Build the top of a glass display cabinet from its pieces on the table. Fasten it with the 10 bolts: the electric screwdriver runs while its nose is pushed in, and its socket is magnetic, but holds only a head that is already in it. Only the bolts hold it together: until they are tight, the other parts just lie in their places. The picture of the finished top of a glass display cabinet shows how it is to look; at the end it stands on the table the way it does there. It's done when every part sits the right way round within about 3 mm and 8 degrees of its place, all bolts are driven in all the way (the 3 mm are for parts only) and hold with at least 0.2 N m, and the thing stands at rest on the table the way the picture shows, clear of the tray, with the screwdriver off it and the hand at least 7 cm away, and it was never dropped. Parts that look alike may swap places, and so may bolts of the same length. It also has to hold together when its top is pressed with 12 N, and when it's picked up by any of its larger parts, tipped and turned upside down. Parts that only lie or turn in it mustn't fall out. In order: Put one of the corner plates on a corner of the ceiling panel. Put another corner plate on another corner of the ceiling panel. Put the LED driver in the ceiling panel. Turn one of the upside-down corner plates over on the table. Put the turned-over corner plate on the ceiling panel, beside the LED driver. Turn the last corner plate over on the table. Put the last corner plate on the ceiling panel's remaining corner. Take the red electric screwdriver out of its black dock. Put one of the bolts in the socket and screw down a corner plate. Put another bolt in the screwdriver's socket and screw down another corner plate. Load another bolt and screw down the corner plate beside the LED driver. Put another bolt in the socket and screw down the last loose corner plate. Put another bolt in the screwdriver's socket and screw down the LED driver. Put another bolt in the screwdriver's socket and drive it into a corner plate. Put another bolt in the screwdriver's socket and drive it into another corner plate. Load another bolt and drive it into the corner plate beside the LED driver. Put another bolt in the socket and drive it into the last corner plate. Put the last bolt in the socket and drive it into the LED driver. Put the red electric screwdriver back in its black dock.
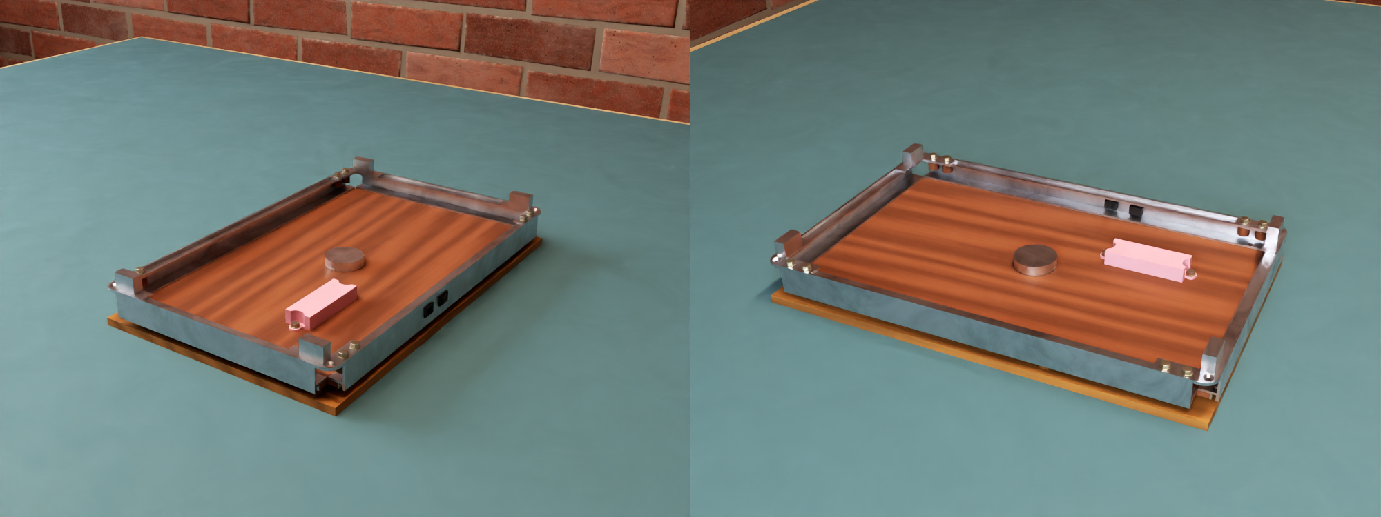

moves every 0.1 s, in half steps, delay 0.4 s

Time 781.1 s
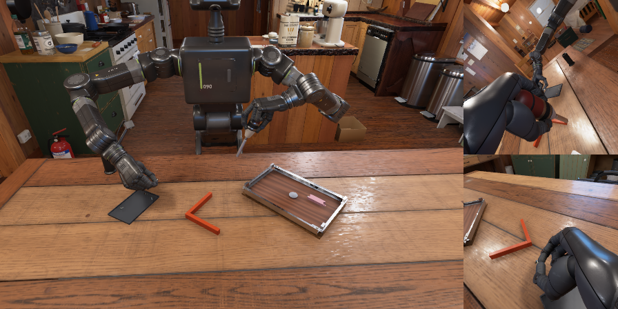C532 R438636426565572525535501406000t518540606i519551607m507545563r490543556l478542551e357583500 L514597453458590492590543506028t515476624i523433626m506433625r490457556l478458551e602603504

R527484504511488477500 L401476470497472510500
R522488504509490482500 L405476472500472509500
R517488502506494487500 L413480474498474508500
R508494502503496493500 L427488476499478506500
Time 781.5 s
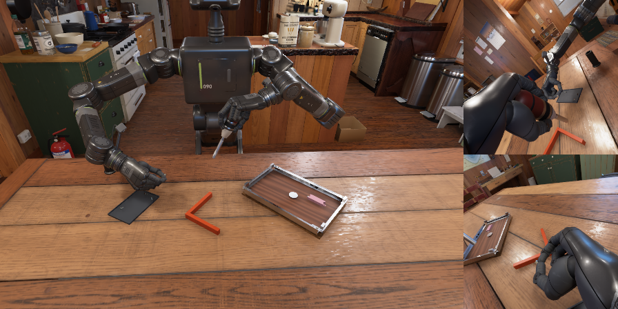C532 R446630426575553540547501411000t518540606i519551607m507545563r490543556l478542551e362590495 L495593446455588485585547523028t515476624i523433626m506433625r490457556l478458551e592603492

R504496502 L446500479497486505500
L466514484499492502500
R504496502 L481522489
L491514496
